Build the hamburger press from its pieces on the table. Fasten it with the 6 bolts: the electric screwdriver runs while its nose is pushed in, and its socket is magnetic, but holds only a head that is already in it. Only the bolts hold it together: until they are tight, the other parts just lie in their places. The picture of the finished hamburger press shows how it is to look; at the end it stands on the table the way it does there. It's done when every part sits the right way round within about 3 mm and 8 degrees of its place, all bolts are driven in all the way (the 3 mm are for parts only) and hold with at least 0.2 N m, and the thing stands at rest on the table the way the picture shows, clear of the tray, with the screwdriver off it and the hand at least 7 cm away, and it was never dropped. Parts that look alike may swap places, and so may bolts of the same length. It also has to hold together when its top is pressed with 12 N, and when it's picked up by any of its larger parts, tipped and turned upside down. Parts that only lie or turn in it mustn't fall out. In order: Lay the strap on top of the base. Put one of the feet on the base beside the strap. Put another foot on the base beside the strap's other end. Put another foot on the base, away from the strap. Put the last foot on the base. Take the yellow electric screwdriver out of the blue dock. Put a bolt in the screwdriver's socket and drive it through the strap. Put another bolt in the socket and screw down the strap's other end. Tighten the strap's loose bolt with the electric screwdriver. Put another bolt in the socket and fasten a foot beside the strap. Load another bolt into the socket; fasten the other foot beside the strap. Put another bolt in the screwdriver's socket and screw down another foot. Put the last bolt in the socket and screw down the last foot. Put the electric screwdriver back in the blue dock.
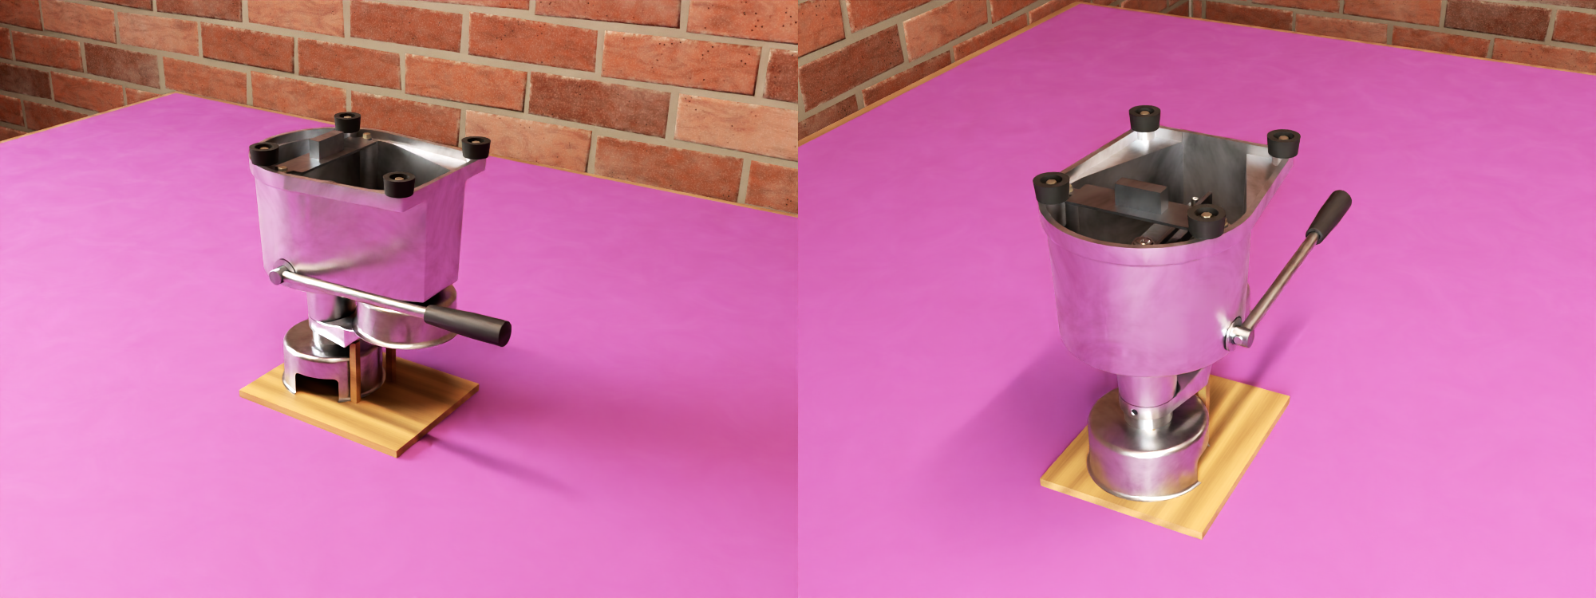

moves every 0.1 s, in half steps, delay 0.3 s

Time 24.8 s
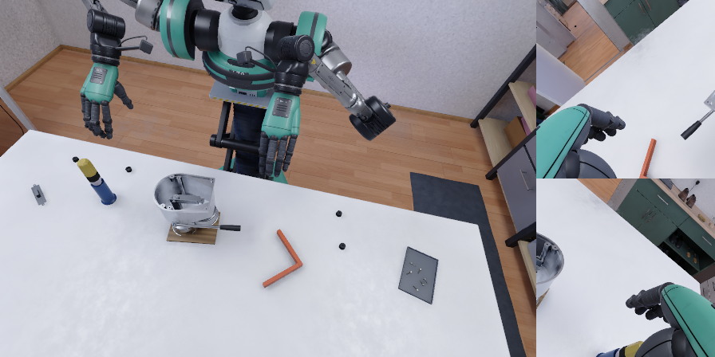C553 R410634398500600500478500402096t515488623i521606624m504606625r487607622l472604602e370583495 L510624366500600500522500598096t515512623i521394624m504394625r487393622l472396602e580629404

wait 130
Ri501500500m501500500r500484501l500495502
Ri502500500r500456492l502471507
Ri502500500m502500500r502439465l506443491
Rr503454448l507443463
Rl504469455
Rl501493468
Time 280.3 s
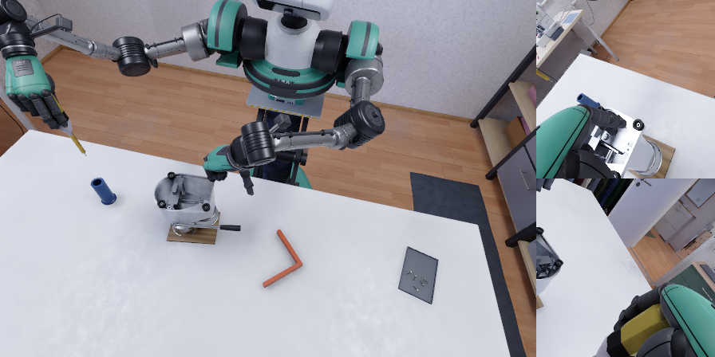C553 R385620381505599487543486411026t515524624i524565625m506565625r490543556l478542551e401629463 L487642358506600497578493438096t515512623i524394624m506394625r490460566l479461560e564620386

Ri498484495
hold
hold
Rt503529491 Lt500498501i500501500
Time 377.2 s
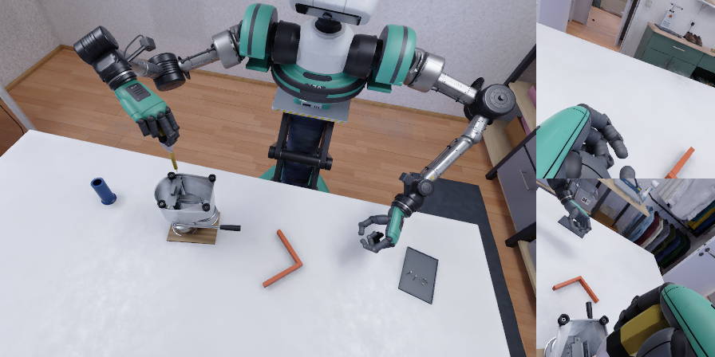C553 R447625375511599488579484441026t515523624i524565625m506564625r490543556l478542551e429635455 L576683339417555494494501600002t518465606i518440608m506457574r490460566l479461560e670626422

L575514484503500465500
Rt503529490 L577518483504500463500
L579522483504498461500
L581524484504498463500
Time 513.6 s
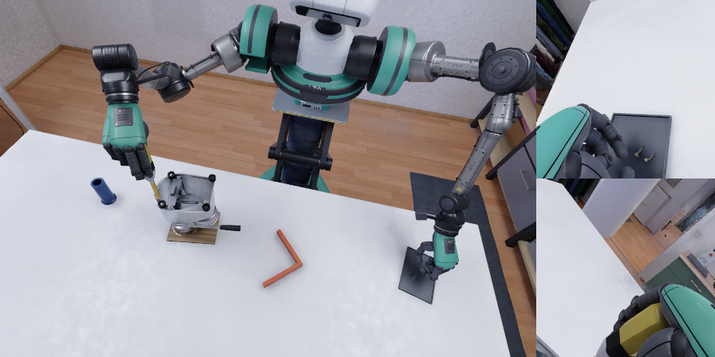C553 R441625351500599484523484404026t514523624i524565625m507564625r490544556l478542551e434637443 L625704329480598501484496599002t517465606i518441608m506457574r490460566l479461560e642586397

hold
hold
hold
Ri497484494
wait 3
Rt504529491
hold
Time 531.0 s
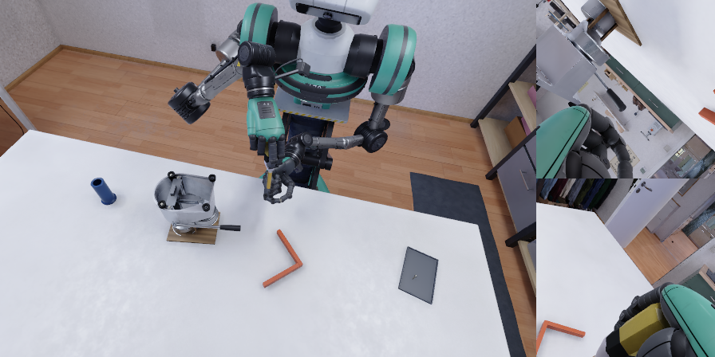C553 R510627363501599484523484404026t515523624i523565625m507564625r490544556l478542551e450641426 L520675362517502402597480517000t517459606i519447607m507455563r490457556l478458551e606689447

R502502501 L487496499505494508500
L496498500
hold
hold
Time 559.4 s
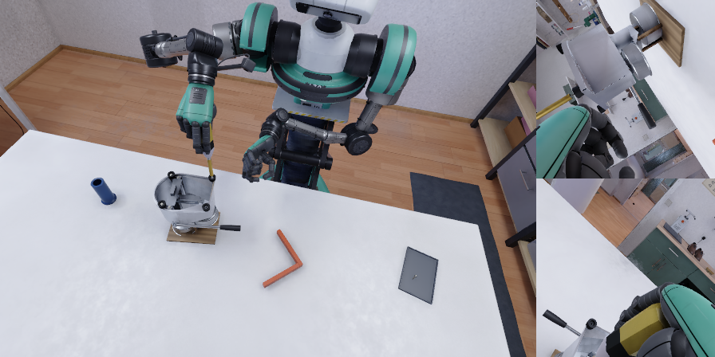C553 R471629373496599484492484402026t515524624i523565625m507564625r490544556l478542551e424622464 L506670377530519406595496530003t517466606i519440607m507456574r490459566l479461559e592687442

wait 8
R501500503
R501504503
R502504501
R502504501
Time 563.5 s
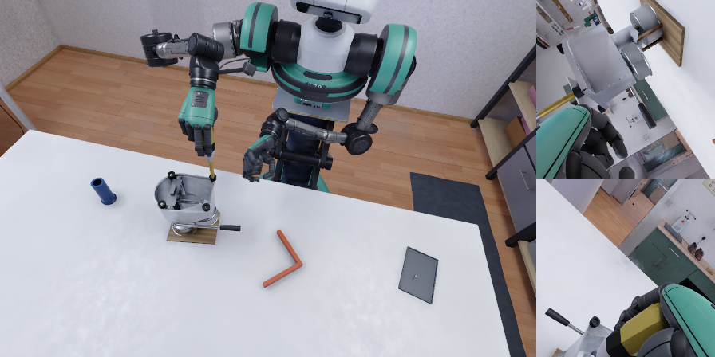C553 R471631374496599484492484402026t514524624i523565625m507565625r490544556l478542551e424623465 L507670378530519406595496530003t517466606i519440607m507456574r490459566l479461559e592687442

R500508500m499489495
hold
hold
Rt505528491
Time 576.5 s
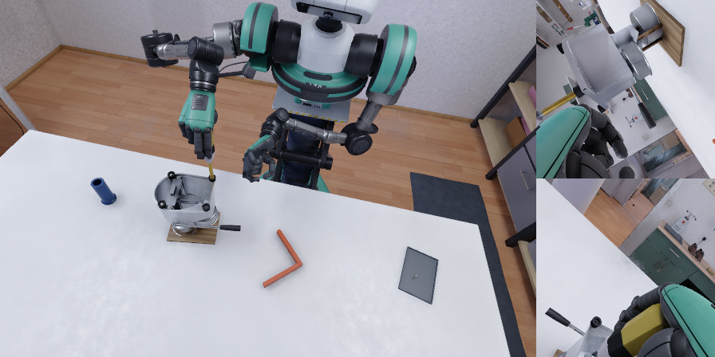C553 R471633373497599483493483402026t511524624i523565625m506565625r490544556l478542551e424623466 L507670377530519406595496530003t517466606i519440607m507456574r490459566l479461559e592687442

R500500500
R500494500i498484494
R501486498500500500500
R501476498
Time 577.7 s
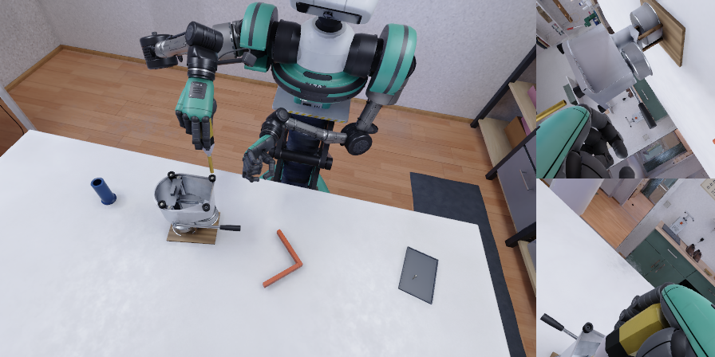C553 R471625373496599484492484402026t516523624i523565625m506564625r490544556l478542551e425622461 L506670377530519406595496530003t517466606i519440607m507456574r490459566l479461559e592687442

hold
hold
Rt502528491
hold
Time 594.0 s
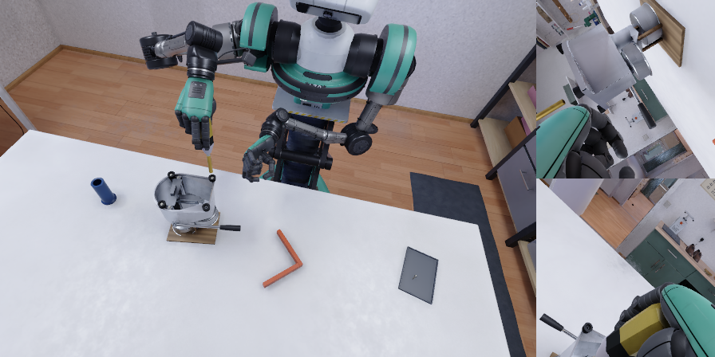C553 R471625373496599484492484402027t514523624i523565625m506564625r490544556l478542551e425622461 L506670377530519406595496530003t517466606i519440607m507456574r490459566l479461559e592687442

hold
Rt504528491
hold
hold
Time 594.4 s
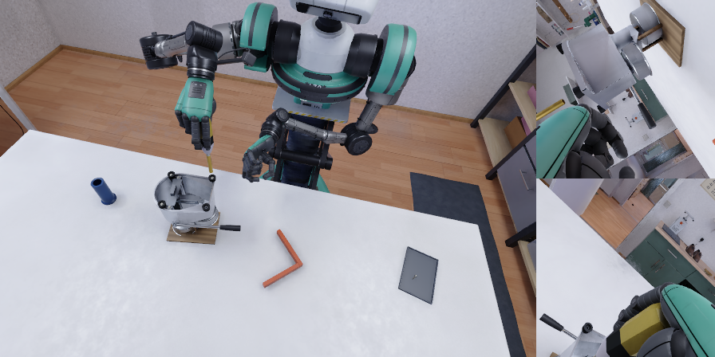C553 R471625373496599484492484402026t513523624i524565625m506564625r490544556l478542551e425622461 L506670377530519406595496530003t517466606i519440607m507456574r490459566l479461559e592687442

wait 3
Rt504528491
hold
hold
Rt504528491
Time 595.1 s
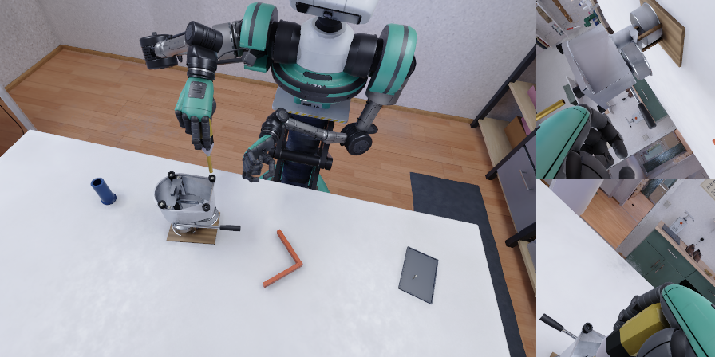C553 R471625373496599484492484402026t514523624i524565625m506564625r490544556l478542551e425622461 L506670377530519406595496530003t517466606i519440607m507456574r490459566l479461559e592687442

Ri497484494
hold
Rt504528491
hold
hold
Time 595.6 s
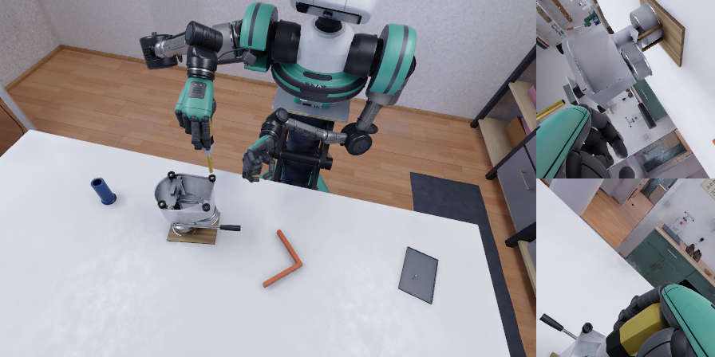C553 R471625373496599484492484402026t514523624i524565625m506564625r490544556l478542551e425622461 L506670377530519406595496530003t517466606i519440607m507456574r490459566l479461559e592687442

hold
hold
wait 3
Rt504528491
L504496495496500499500
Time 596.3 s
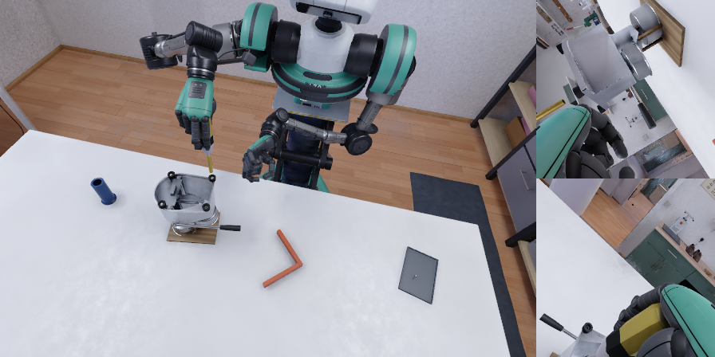C553 R471625373496599484492484402026t515523624i524565625m506564625r490544556l478542551e425622461 L506670377530519406595496530003t517466606i519440607m507456574r490459566l479461559e592687442

L508492484490502494500e510500497
L513486473480502490500e514502497
L519480462472504485500e521502495
L524472454463506479500e529502492
L528464449455506472500e536502490
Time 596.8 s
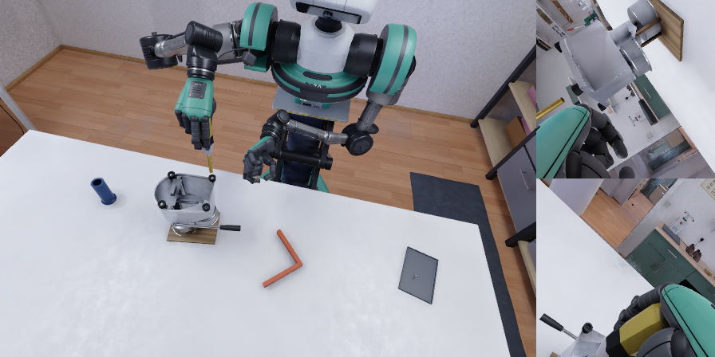C553 R471625373496599484492484402026t515523624i524565625m506564625r490544556l478542551e425622461 L507668375529514405596495529003t517466606i519440607m507456574r490459566l479461559e593687441

L531462448448508463500e540500490
L530460449441508454500e547500488
L530458456435510447500e554496487
L528464461430512437500e559494486
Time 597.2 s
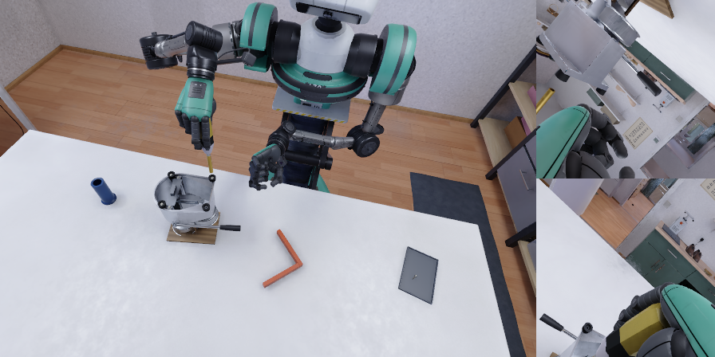C553 R471625373496599484492484402026t515523624i524565625m506564625r490544556l478542551e425622461 L512661365526482405595487528003t517466606i519440607m507456574r490459566l479461559e599687440

L523474468427512427500e563490486
L520492476425512416500e566488485
L518512481426512407500e569484484
L522538483429512400500e570480486
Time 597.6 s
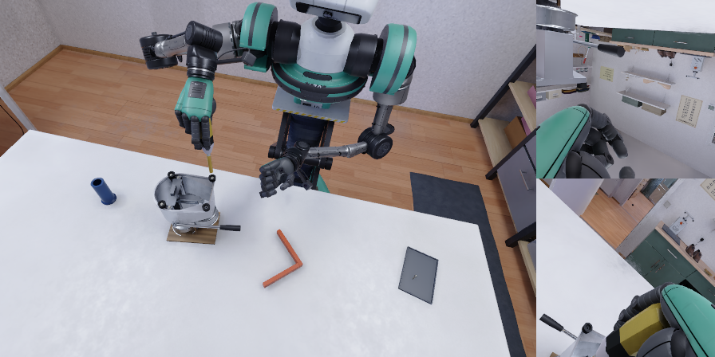C553 R471625373496599484492484402026t515523624i524565625m506564625r490544556l478542551e425622461 L517651357501434424587463533003t517466606i519440607m507456574r490459566l479461559e610687438

L531562480431512394500
L549586474436514388500
L570602463442514383500
L597612454451510382500e564466490
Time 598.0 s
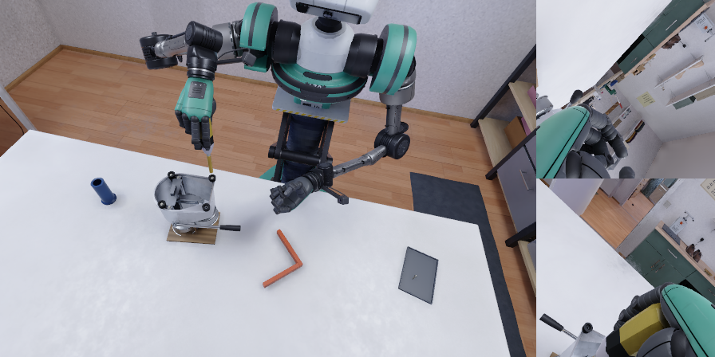C553 R471625373496599484492484402026t515523624i524565625m506564625r490544556l478542551e425622461 L519655354444424467554436554003t517466606i519440607m507456574r490459566l479461559e623684435

L626610446459508384500e556466494
L653604443467506385500e553466495
L675584441475504387500e550462492
L688562446483500393500e545462494
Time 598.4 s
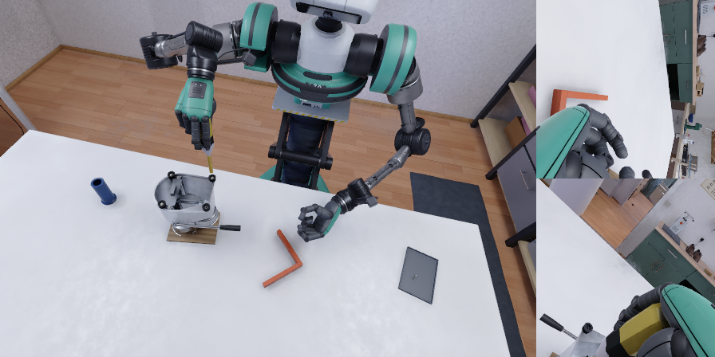C553 R471625373496599484492484402026t515523624i524565625m506564625r490544556l478542551e425622461 L534680347401486494504438579003t517466606i519440607m507456574r490459566l479461559e638676431

L692538452491496402500e541462494
L689516461495492412500e536464495
L676498471500490423500e532466495
L657484483502488432500e526470495
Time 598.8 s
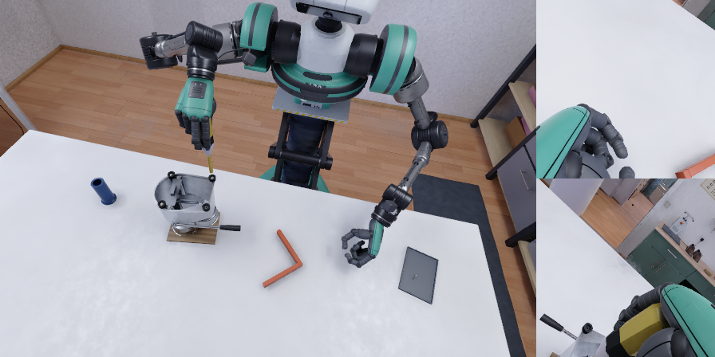C553 R471625373496599484492484402026t515523624i524565625m506564625r490544556l478542551e425622461 L566697336415553493470462588003t517466606i519440607m507456574r490459566l479461559e649668430

Rt503528491 L633476489504488444500e521474495
L607474496504490456500e517478496
L580478499503492469500
L549484502503494480500e505490498
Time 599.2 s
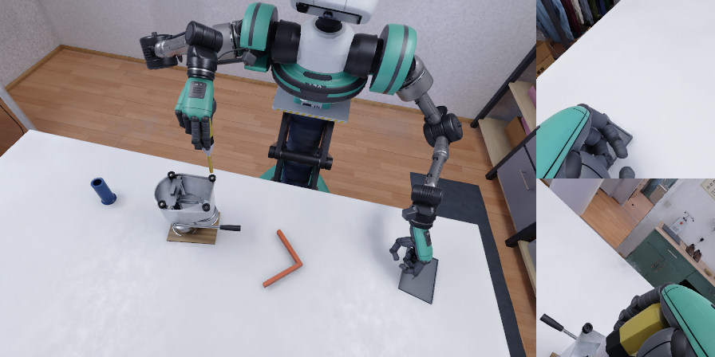C553 R471625373496599484492484402026t515523624i524565625m506564625r490544556l478542551e425622461 L609699329463592488448490585003t517466606i519440607m507456574r490459566l479461559e656661430

L523492502502496490500
hold
hold
hold
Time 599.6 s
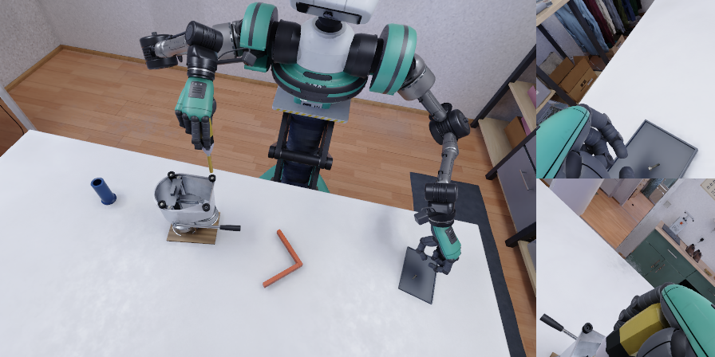C553 R471625373496599484492484402026t515523624i524565625m506564625r490544556l478542551e425622461 L625695328483598489443499582003t517466606i519440607m507456574r490459566l479461559e660657429

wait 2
L500500500
L500508500
L502518501
L502534501
L500544500
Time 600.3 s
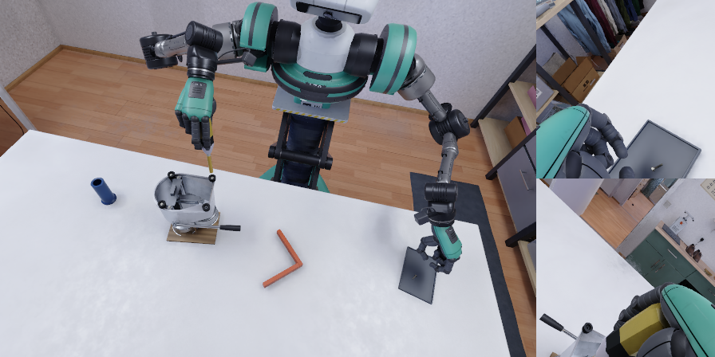C553 R471625373496599484492484402026t515523624i524565625m506564625r490544556l478542551e425622461 L625695328484598489442500581003t517466606i519440607m507456574r490459566l479461559e659657429

L500540500
L500526500
L499512502
L499504502
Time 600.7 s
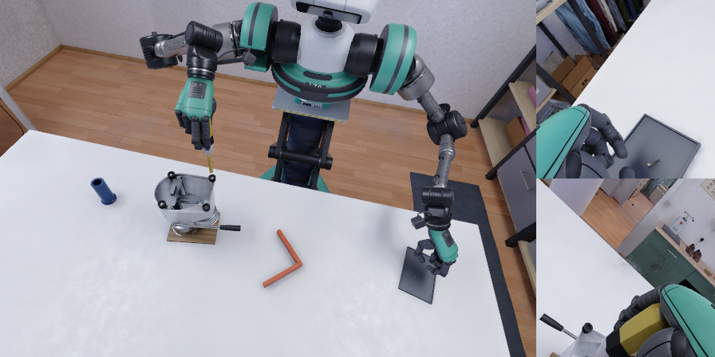C553 R471625373496599484492484402026t515523624i524565625m506564625r490544556l478542551e425622461 L626701328484598489442500581003t517466606i519440607m507456574r490459566l479461559e658659430

hold
hold
hold
Ri497483494
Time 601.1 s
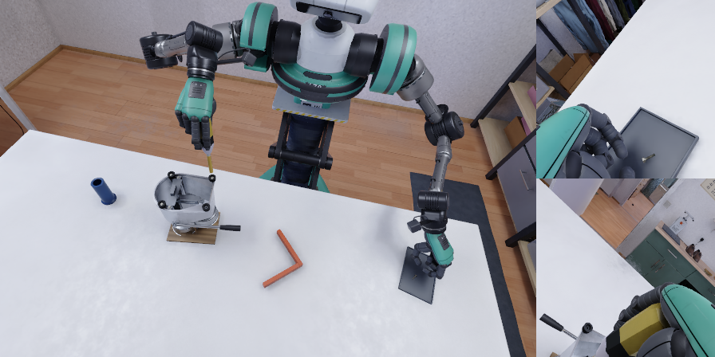C553 R471625373496599484492484402026t515523624i524565625m506564625r490544556l478542551e425622461 L626705328484598489442500581003t517466606i519440607m507456574r490459566l479461559e657660431

hold
hold
hold
Ri498484494
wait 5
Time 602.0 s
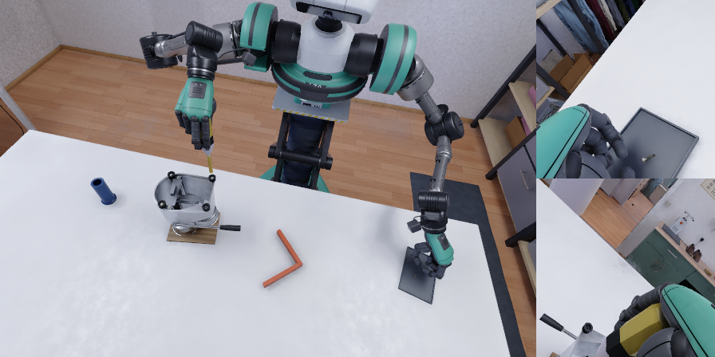C553 R471625373496599484492484402026t515523624i523565625m506564625r490544556l478542551e425622461 L626705328484598489442500581003t517466606i519440607m507456574r490459566l479461559e657660431

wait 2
Rt502528491
hold
Rm501488494
hold
Rm500488495
Rm499489495
Rt503528491
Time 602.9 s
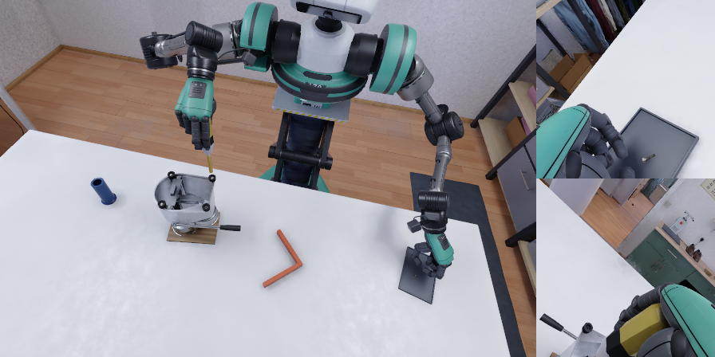C553 R471625373496599484492484402026t514523624i524565625m507564625r490544556l478542551e425622461 L626705328484598489442500581003t517466606i519440607m507456574r490459566l479461559e657660431

hold
Rm499488495
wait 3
Rt504528492
hold
Rt504528491
hold
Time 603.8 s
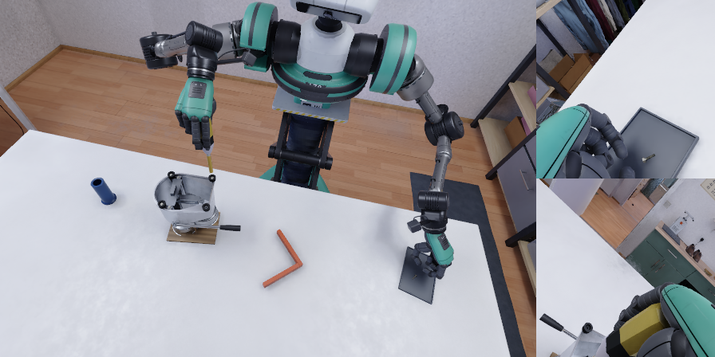C553 R471625373496599484492484402026t514523624i524565625m507564625r490544556l478542551e425622461 L626705328484598489442500581003t517466606i519440607m507456574r490459566l479461559e657660431

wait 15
Ri497484495
hold
hold
hold
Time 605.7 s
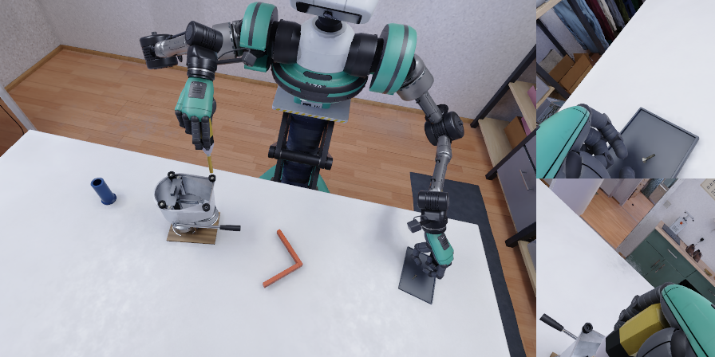C553 R471625373496599484492484402027t515523624i524565625m507564625r490544556l478542551e425622461 L626705328484598489442500581003t517466606i519440607m507456574r490459566l479461559e657660431

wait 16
Rt502528491
hold
hold
hold
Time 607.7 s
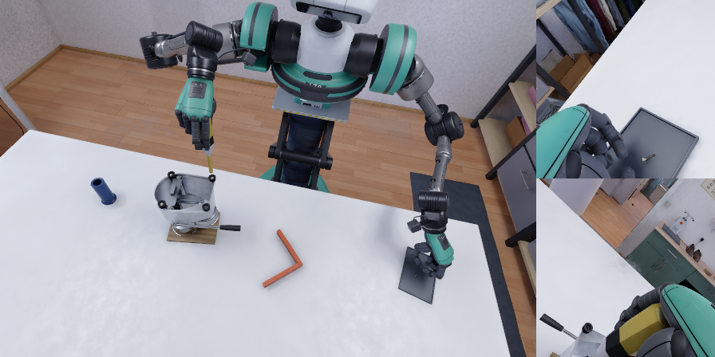C553 R471625373496599484492484402027t515523624i523566625m507564625r490544556l478542551e425622461 L626705328484598489442500581003t517466606i519440607m507456574r490459566l479461559e657660431

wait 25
Ri498484495
hold
hold
hold
hold
hold
hold
hold
hold
hold
hold
hold
hold
L498502499
L496506494
L492512488500498500500
L489520479500496500500
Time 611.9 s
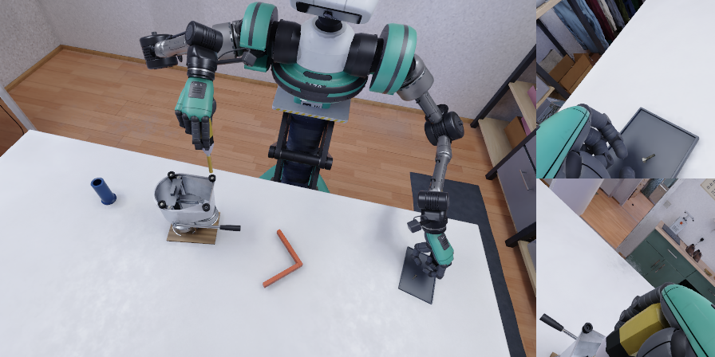C553 R471625373496599484492484402027t515523624i523566625m507564625r490544556l478542551e425622461 L626705328484598489442500581003t517466606i519440607m507456574r490459566l479461559e657660431

L490526477500496500500
L490528481500496500500
L493524491
L497514497
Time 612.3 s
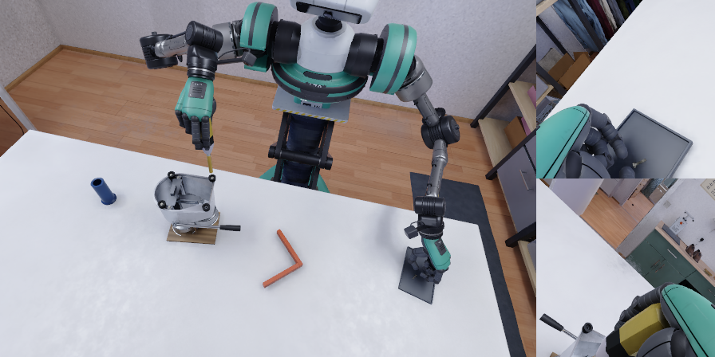C553 R471625373496599484492484402027t515523624i523566625m507564625r490544556l478542551e425622461 L624708325484598489441500580003t517466606i519440607m507456574r490459566l479461559e655662428

L498508499
hold
hold
hold
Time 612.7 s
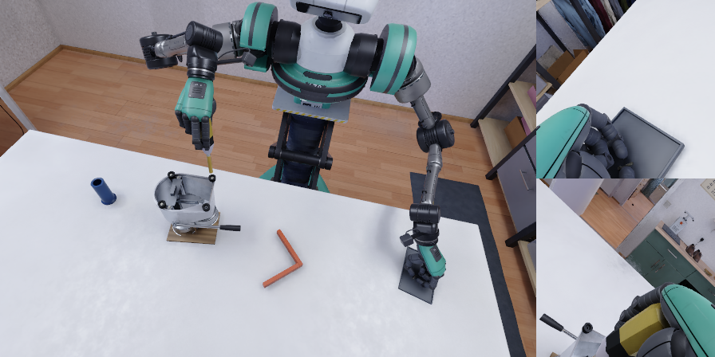C553 R471625373496599484492484402027t515523624i523566625m507564625r490544556l478542551e425622461 L622712323484598488440500580003t517466606i519440607m507456574r490459566l479461559e651665426

L501500503
hold
L502502501
Ri499485495
L500504500
Lt500500501
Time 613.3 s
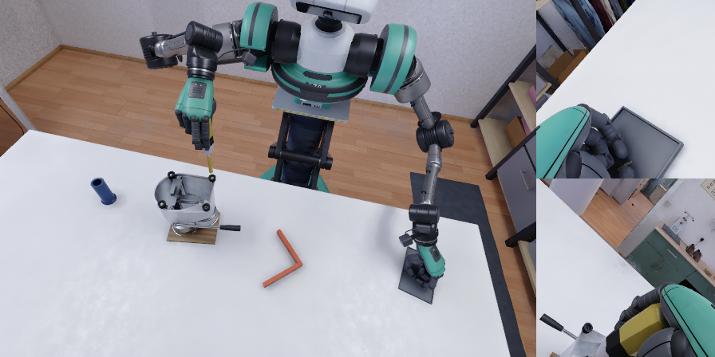C553 R471625373496599484492484402027t515523624i523566625m507564625r490544556l478542551e425622461 L622713323484598488440500580002t517465606i519440607m507456574r490459566l479461559e651665427

Ri497485495
Lt500498499i500502499m500501499r500500499l500500499
Lt501495498i501505498m500500497r500500497l500500497
Lt501495498
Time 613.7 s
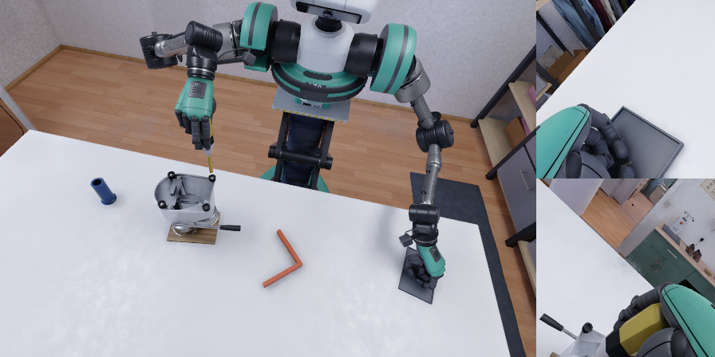C553 R471625373496599484492484402026t515523624i524565625m507564625r490544556l478542551e425622461 L622713323484598488440500580002t517465606i519441607m507456574r490459566l479461559e651665426

L502498501i500504499m500500497r500500497l500500497
Lt500497500m500500497r500500497
L500500500i500502500m500500497r500500497l501499498
L499508502t500497499i500503499m500500497r500500497l501499498
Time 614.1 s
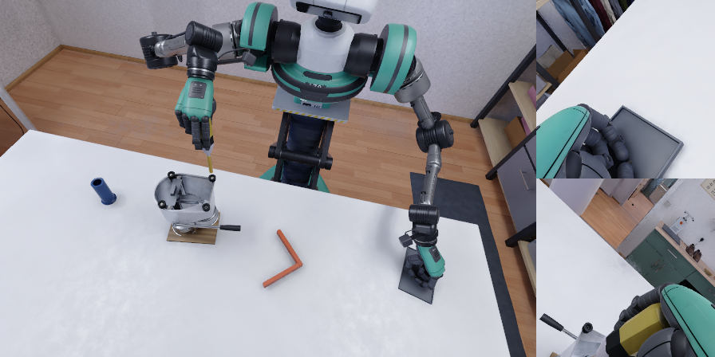C553 R471625373496599484492484402027t515523624i524565625m507564625r490544556l478542551e425622461 L622713323484598488440500580000t518462604i519444606m507456572r490459564l479460557e651665426

L500508500t500497499m500500497r500500497l500499498
Lm500500497l500500498
Lm500500497r500499497l500500498
L499506502l500499498
